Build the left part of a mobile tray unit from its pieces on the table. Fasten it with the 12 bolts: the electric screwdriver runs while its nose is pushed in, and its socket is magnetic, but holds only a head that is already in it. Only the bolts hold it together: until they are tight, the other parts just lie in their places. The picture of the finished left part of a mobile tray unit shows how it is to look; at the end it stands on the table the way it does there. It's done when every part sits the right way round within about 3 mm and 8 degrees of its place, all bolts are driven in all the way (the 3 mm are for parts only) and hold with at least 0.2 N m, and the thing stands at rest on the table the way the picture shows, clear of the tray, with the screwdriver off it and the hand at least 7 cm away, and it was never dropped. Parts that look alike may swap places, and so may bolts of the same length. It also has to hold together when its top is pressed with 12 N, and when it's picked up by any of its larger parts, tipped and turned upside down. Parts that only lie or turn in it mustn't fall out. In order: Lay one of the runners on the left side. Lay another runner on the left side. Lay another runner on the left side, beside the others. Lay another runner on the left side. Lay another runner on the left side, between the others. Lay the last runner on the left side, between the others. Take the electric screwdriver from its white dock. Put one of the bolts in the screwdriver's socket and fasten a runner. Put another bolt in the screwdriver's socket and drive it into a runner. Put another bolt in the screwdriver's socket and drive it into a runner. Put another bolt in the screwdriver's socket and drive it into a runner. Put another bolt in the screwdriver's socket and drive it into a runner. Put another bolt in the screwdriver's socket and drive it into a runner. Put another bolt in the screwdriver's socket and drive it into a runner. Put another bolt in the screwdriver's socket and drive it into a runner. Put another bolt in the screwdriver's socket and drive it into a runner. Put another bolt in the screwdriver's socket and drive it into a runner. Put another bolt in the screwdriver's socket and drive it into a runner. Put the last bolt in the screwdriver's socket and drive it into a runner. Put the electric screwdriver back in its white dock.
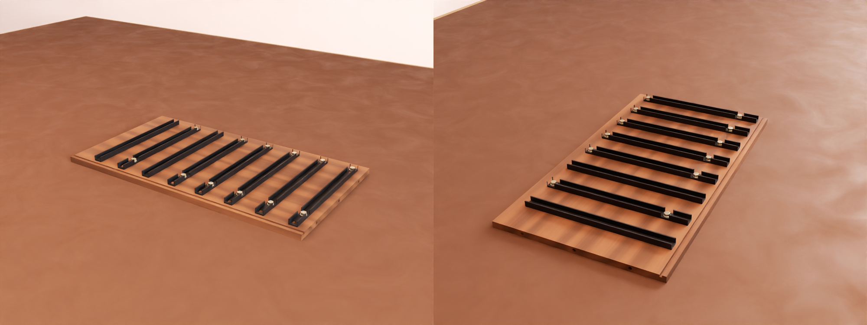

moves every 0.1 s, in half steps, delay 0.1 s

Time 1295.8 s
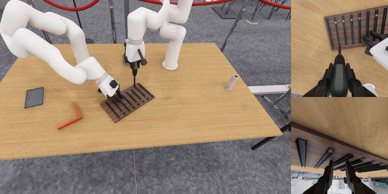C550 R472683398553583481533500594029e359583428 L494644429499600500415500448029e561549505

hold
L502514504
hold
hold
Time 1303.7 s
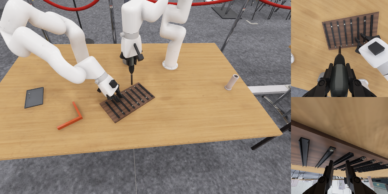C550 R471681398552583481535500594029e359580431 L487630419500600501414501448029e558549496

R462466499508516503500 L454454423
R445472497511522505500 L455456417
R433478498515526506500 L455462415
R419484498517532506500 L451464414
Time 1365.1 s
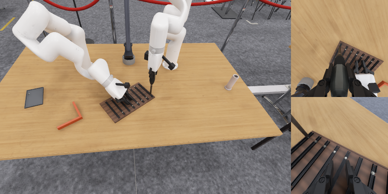C550 R487683394571566474466500406029e387580418 L521643411499600501459501409029e563549503

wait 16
L500504502
L501510504
L503514506
L503516508
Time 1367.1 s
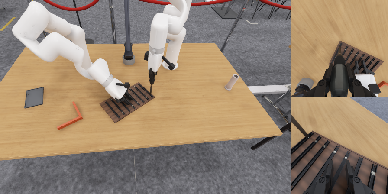C550 R487683394571566474466500406029e387580418 L521643411500600501459501409029e563549504

L503516508
L503514506
L503514506
hold
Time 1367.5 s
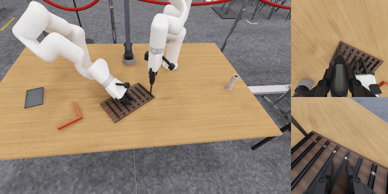C550 R487683394571566474466500406029e387580418 L521644412499600500459500409029e563549504

hold
hold
hold
hold
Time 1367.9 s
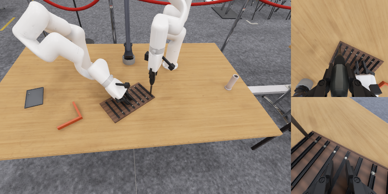C550 R487683394571566474466500406029e387580418 L521644412499600500459500409029e563549504

hold
L502514504
hold
hold
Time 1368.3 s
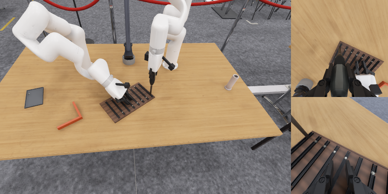C550 R487683394571566474466500406029e387580418 L521645412499600500459500409029e563549504

hold
hold
hold
hold
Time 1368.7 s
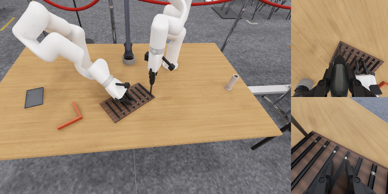C550 R487683394571566474466500406029e387580418 L521645412499600500459500409029e563549504

L501514504
L501516504
hold
L503514506
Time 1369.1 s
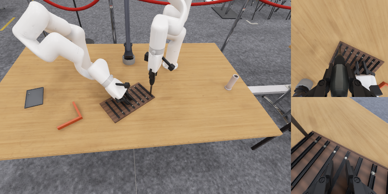C550 R487683394571566474466500406029e387580418 L521645411499600501459500409029e563549503

hold
hold
hold
hold
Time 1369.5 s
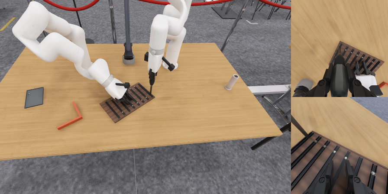C550 R487683394571566474466500406029e387580418 L521645412499600500459500409029e563549504

hold
hold
hold
hold
